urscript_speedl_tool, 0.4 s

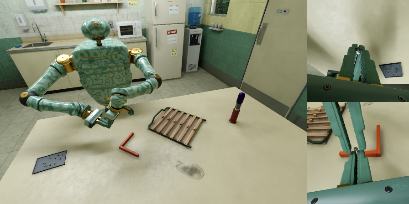R -276 573 629, 87 43 -24, -27 1 -96, 2. L -260 551 624, -40 91 11, -27 0 -96, 12. Base. Camera 692, -2 55 83, 100 3 0

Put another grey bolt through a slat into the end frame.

speedl(in_tool([0.000, 0.000, 0.000, 0.00, 0.00, 0.00]), a=5) # right
rq_move(244) # right
speedl(in_tool([-0.001, 0.001, 0.004, 0.00, 0.00, 0.00]), a=5) # left
rq_move(203) # left
set_base([0.000, 0.000, 0.000])
